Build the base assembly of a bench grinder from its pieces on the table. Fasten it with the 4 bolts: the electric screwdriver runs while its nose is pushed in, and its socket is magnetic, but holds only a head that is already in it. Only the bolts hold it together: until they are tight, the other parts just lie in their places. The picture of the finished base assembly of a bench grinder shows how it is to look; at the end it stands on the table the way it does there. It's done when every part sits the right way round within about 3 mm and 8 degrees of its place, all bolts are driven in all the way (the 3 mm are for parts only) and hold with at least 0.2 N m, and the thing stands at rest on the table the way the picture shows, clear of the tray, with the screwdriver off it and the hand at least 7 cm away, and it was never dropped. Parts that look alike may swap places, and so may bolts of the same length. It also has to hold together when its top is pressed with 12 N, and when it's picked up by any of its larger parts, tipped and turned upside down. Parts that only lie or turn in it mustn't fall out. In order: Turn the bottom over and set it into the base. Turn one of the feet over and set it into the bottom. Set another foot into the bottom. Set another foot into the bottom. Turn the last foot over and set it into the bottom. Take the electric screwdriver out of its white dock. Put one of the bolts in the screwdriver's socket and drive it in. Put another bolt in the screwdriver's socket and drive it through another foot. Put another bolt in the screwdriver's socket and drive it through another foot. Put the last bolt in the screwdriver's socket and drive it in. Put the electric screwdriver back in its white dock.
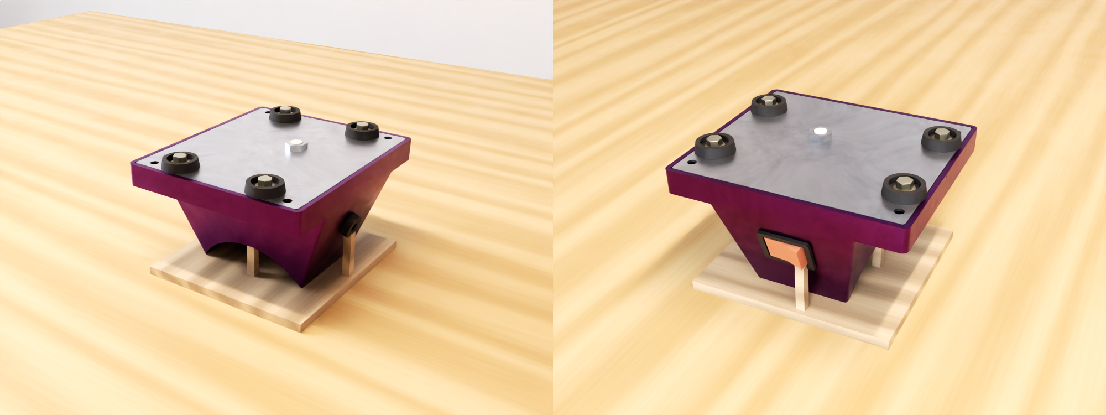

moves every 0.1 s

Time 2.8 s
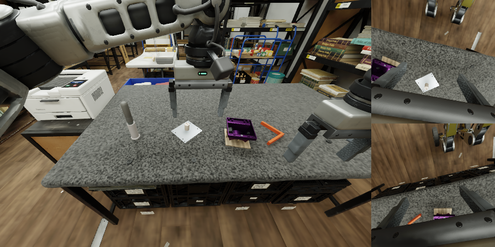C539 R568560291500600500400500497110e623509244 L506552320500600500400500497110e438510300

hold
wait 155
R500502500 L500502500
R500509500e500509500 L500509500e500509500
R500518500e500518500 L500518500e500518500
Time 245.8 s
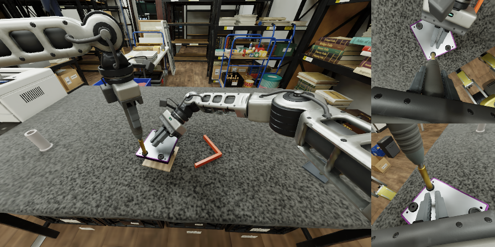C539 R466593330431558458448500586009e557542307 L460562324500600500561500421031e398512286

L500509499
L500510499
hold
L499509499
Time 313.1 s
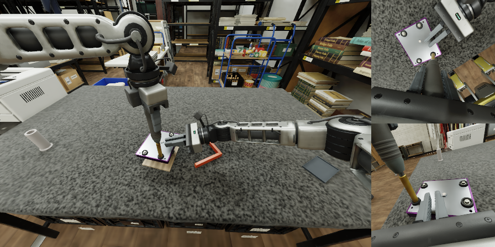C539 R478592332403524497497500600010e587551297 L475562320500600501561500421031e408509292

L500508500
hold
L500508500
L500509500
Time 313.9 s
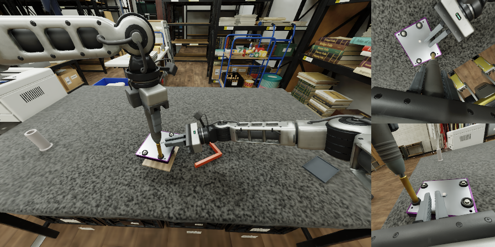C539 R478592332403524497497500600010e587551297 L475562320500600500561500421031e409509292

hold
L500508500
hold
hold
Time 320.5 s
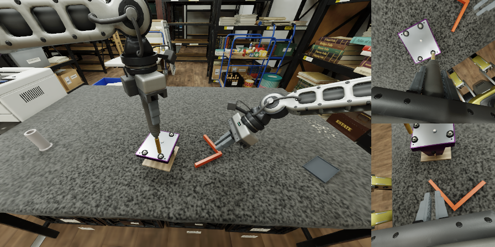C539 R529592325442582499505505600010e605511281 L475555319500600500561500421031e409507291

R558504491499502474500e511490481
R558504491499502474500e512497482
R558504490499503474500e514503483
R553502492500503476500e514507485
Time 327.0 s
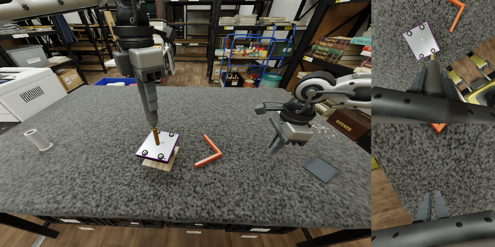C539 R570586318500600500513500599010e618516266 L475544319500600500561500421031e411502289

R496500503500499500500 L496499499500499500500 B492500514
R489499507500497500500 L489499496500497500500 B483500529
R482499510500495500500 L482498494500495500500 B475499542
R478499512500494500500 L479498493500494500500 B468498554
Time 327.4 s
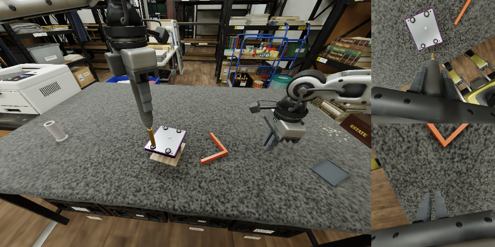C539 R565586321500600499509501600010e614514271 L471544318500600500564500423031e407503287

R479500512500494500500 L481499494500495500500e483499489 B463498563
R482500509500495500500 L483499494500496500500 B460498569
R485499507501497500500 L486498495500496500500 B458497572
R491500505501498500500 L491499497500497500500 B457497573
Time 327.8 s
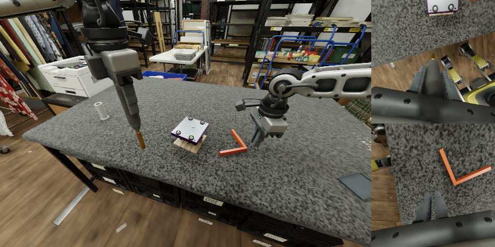C539 R558587326500600499502501600010e609512278 L463545316500600500569500428031e401503283

R497500503 L497498498 B459497571
R501499500 L501498499 B462498565
R506500498500501500500 L506499502500501501500 B467498557
R512500494500503500500 L511500504500503501500 B473498547
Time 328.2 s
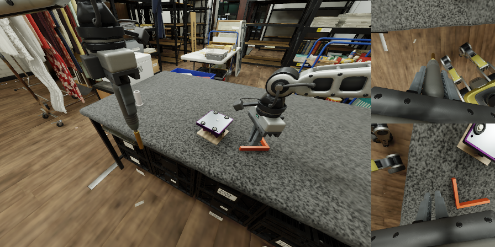C539 R557586326500600500501500600010e607513279 L463545316500600500570500429031e399503280

R516501492500504500500 L515500505500504500500 B481499535
R519501490500505500500 L519499506500505500500 B489500520
R521501488500505500500 L520499507500506500500 B497500508
R519501489500505500500 L518500506500505500500 B506500508
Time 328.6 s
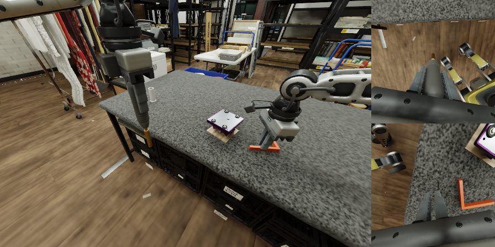C539 R565587321500600500508500600010e614515271 L471545318500600500564500423031e407503288

B515500519
R495500504499499500500 L495500500500499500500 B525501533
R486500510499496500500 L486500498500496499500 B533502544
R483500512500495500500 L483499497499495499500 B541502554
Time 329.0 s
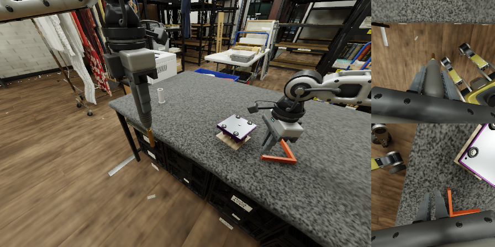C539 R565587322500600500508500600010e614515272 L470545318500600500565500424031e406503287

R484500511500495500500 L485499496499495500500 B547502562
R486500509500496500500 L487499496500496501500 B552503568
R488500508500497500500 L489499496500497500500 B555504573
R490499506500497500500 L491499496500497500500 B557504576
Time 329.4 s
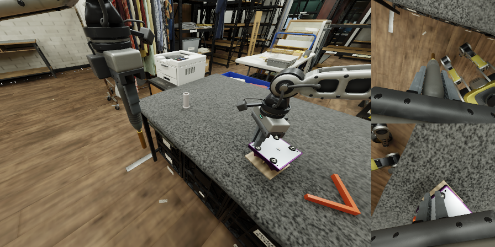C539 R559587326500600500502500600010e609514278 L464545316500600500569500428031e401504284

R493500504 L494499498 B558504576
R497500502500499500500 L497499499 B557504575
R500500500 L500500500 B554504571
R502500497501501500500 L502499500 B549504565
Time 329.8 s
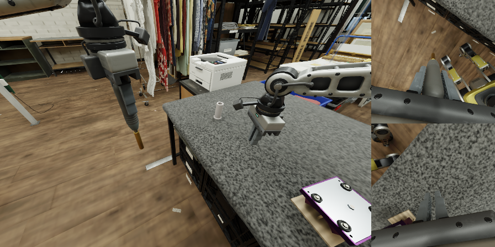C539 R557587327500600499500501600010e608513279 L463545315500600500570500429031e400504283

R506500495501502500500 L506499501500502500500 B543503557
R510499493500503500500 L509499502500503500500 B536502549
R513499491500504500500 L512499503500504500500 B528501538
R515500490500504500500e511501485 L514498504501504500500e512495505 B520500526
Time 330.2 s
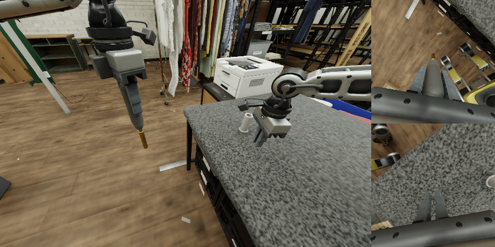C540 R561587324500600499504501600010e611514275 L467545317500600499568500426031e403503285

R518500488500505500500 L517498504501505500500 B510500514
R519499487500505500500 L518498504500505500500 B503500502
R518499486501505500500 L518498503500505500500 B499500493
R516500488500505500500 L516499503500505500500 B499500485
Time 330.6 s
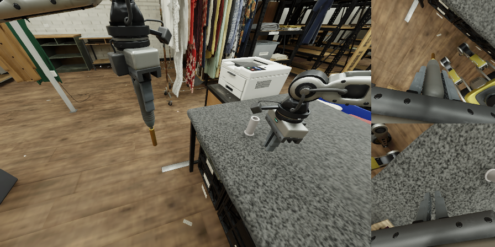C539 R568586320500600500511500599010e617516267 L473544319500600500563500422031e410502289

R515500489500504500500 L515499503500504500500 B500500477
R513500490500504500500 L513499503500504500500 B501500470
R512500491500504500500 L513499502501504500500 B500500463
R511500491500503500500 L512499502501503500500 B500500456
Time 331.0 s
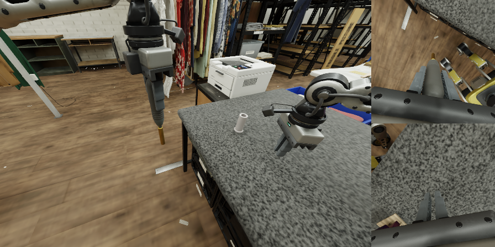C539 R574586315500600500518500598010e621520261 L480544320500600500557500418031e415502291

R511500491500503500500 L511499501500503500500 B500500449
R510500491500503500500 L511499501500503500500 B500500443
R509500492500503500500 L511500501500503500500 B499500438
R509500492500503500500 L510499501500503500500 B499500433
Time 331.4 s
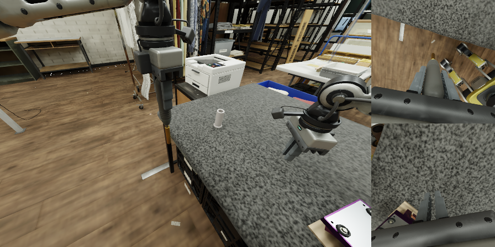C539 R579586311499600500522500597010e624523255 L485544321500600500553500415031e419501293

R508500493 L508499501 B499500429
R507500494499502500500 L507499501500502499500 B499500425
R505500494499502499500 L507499500500502499500 B499500422
R504500495500502499500 L506499500500502500500 B500500420
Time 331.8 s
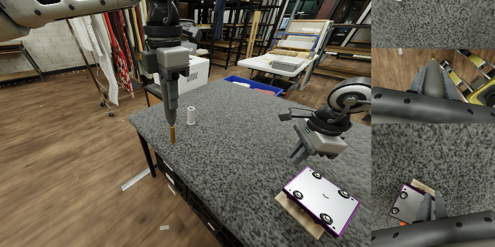C539 R582586308500600499526501597010e625526251 L488544321500600500550500414031e422502294

R504500496 L505499500 B500500418
R504500497500501500500 L503499500 B499500417
L502499499501501500500 B499500417
B499500418
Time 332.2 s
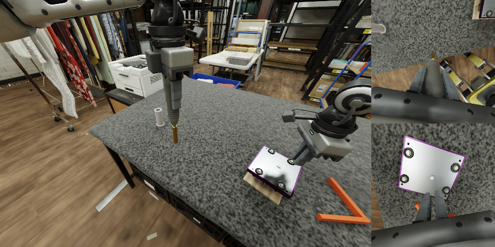C539 R583586307500600500527500596010e626527249 L490544321500600500549500413031e424502294

L499499500500500500500 B499500419
R499500501 L498499500 B499500422
R498500502500499500500 L497499500500499500500 B499500425
R496500503 L496499500 B499500428
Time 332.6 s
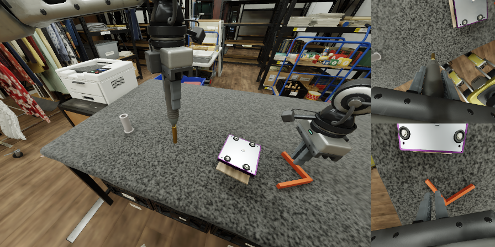C539 R583586307500600500527500596010e626527246 L489544321500600500549500413031e425502296

R495500504500499500500 L495499499500498500500 B499500432
R495499505500498500500 L494499499 B500500437
R494499505500498500500 L493499499500498500500 B500500442
R492500506500498500500 L492499499500498500500 B500500448
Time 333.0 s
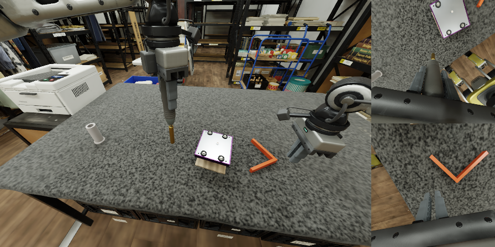C539 R580586309500600500524500597010e624525253 L487544321500600500551500414031e421502293

R492500507500498500500 L491499499500498500500 B499500454
R491500508500497500500 L489499499500497500500 B499500461
R490500508500497500500 L489499498500497500500 B500500469
R490500508500497500500e493489514 L489499498500497500500 B500500476
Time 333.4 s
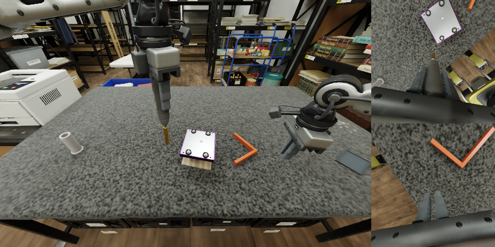C539 R577586313499600500520500598010e622522258 L482544321500600500555500416031e417502292

R489500509500496500500 L488499498500497500500 B500500484
R489499509500496500500 L488499498500496500500 B500500491
R488500509500497500500 L488499498500496500500
R490500508500497500500 L489499498500497500500
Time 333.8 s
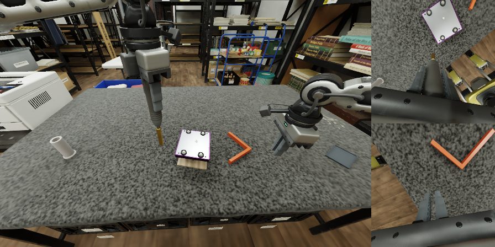C539 R572587317500600500515501599010e619518264 L477545320500600500559500419031e412502290

R493500505 L493499498
R496500503500499500500 L496499499500499500500
L499499499
hold
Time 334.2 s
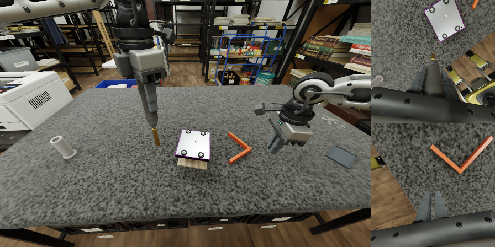C539 R570587318500600499513501599010e618517267 L475545319500600500561500421031e410503289

hold
hold
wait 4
L497499500
L492499501
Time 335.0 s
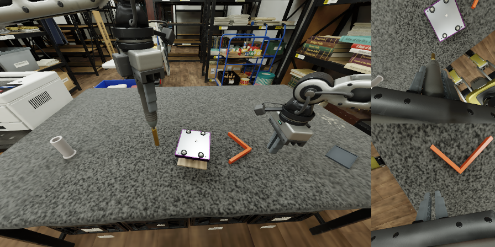C539 R570587318500600499513501599010e618517267 L474545319500600500561500421031e410503289

L482499503
L470499505
L460500506
L453501507
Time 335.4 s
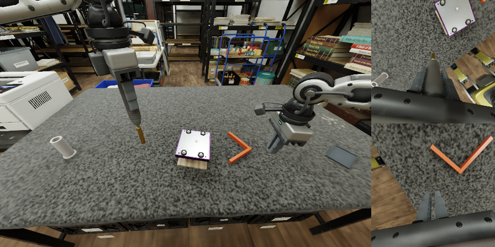C539 R570587318500600499513501599010e618517267 L460545321500600500561500421031e402505285

L450502508
L449504508
L449505508e475510480
L449504509
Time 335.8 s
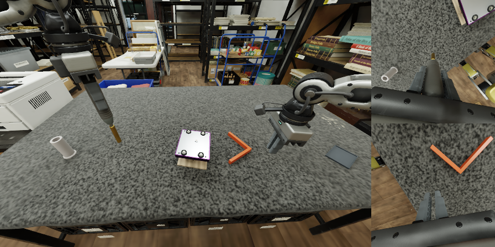C539 R570587318500600499513501599010e618518267 L438547325500600500561500421031e389511277

L449503509
L449502508
L449501508
L448500509
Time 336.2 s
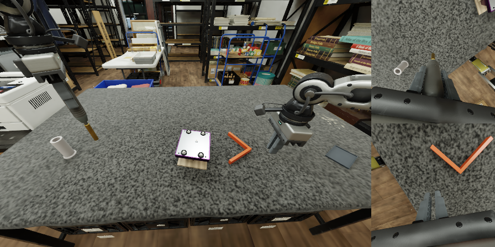C539 R570587318500600499513501599010e618517267 L415549329500600500561500421031e382515270

L447501510
L447502509e494503490
L447504508
L448504508
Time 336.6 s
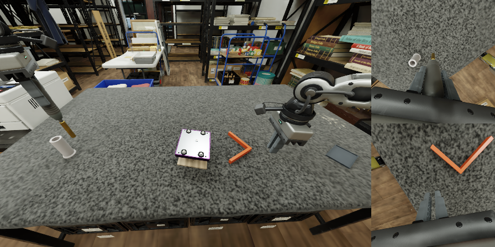C539 R570586318500600499513501599010e618517266 L392549333500600500561500421031e379517266

L450505508
L451506508
L456506508
L464505507
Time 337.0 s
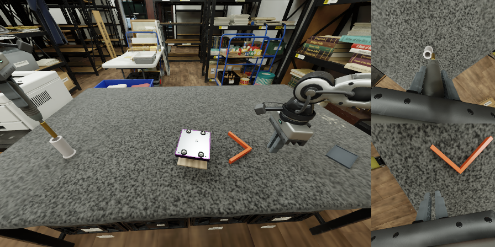C539 R570586318500600499513501599010e618517266 L371553336501600500561499421031e379518267

L476503505
L487501502
L495500501
L499499501
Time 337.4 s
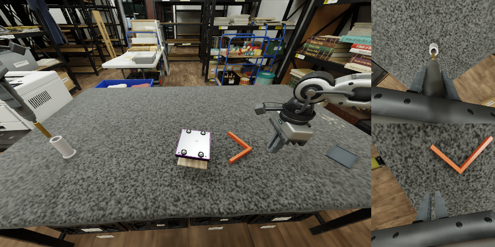C539 R570586318500600499513501599010e618517266 L366553337500600500561500421031e380518269

hold
hold
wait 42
L501500500
L503503501
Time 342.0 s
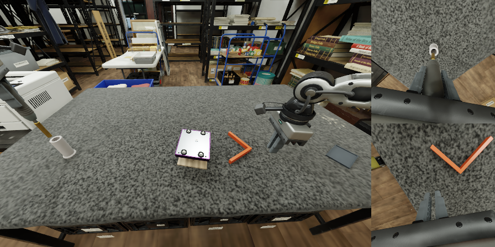C539 R570586318500600499513501599010e618517266 L366554337500600500561500421031e381518269

L504508503
L504513504
L503519502
L502524499e495507494
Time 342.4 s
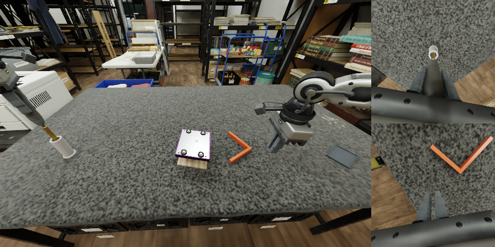C539 R570586318500600499513501599010e618517266 L368561338500600500561500421031e380521269

L501527499
L501528499
L501527499
L500525500
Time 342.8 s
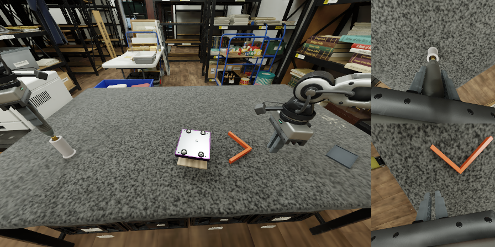C539 R570586318500600499513501599010e618517266 L368573338500600500561500421031e378525266

L500521500
L500516500
L500510499
L500506500
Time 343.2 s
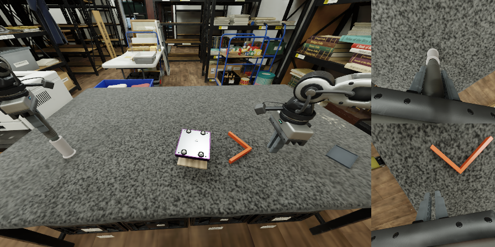C539 R570586318500600499513501599010e618517266 L368580337500600500561500421031e377528266

L500503500
L500502500500500500526
hold
hold
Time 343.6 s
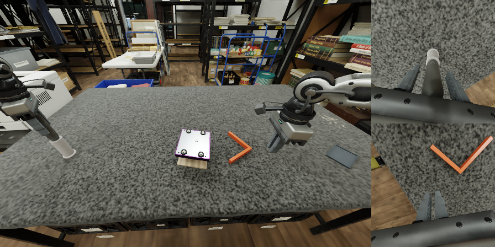C539 R570586318500600499513501599010e618517266 L368581338500600500561500421057e377528266

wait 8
L500496501
L501491501
L501481501
L500472500
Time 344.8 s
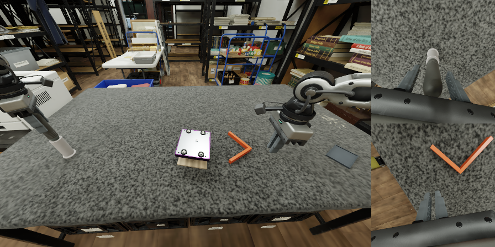C539 R570586318500600499513501599010e618517266 L368578338500600500561500421057e378527266

L499465500
L500462500
L501467501
L501476501
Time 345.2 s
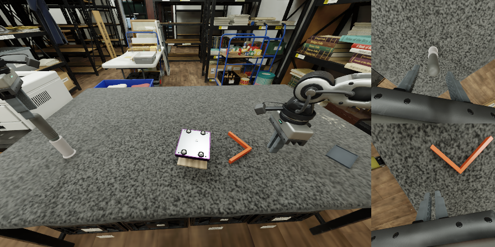C539 R570586318500600499513501599010e618517267 L368561338500600500561500421057e379522268

L500487500
L499495499
hold
hold
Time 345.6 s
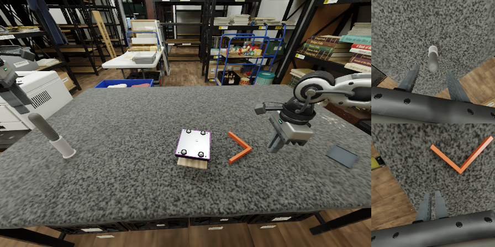C539 R570586318500600499513501599010e618517267 L368558338500600500561500421057e380520269

hold
L500500500
hold
hold
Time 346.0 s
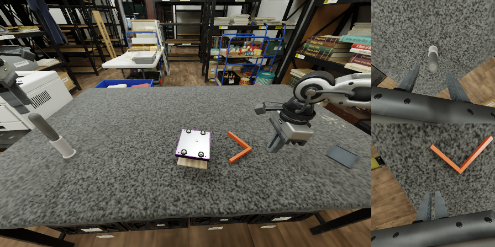C539 R570586318500600499513501599010e618517267 L368558338500600500561500421057e380520269

hold
hold
hold
hold
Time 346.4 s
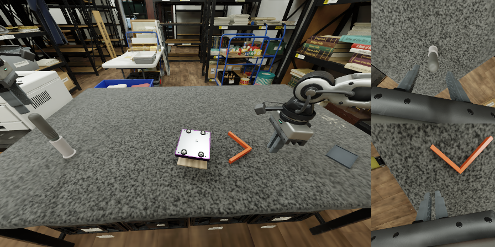C539 R570586318500600499513501599010e618517267 L368558338500600500561500421057e380520269

done
